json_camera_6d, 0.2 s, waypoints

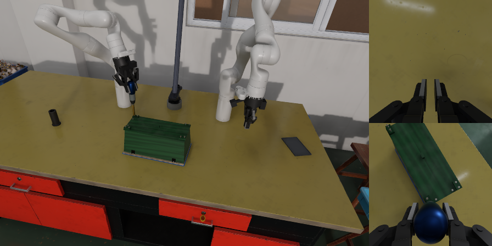R -256 -172 1095, 27 92 29, -67 40 -62, 35. L 282 -1 1024, -5 82 57, 0 -57 82, 11. Camera 809, 5 -82 -58
{"right": {"position": [-0.256, -0.172, 1.095], "rotation": [0.688, 0.027, -0.725, -0.673, 0.398, -0.624], "gripper": 0.035}, "left": {"position": [0.282, -0.001, 1.024], "rotation": [-0.999, -0.043, -0.029, 0.001, -0.575, 0.818], "gripper": 0.011}}

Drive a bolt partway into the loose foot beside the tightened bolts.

{"right": {"position": [-0.256, -0.171, 1.095], "rotation": [0.686, 0.027, -0.727, -0.673, 0.402, -0.621], "gripper": 0.025}, "left": {"position": [0.282, -0.001, 1.024], "rotation": [-0.999, -0.043, -0.028, 0.002, -0.574, 0.819], "gripper": 0.011}}
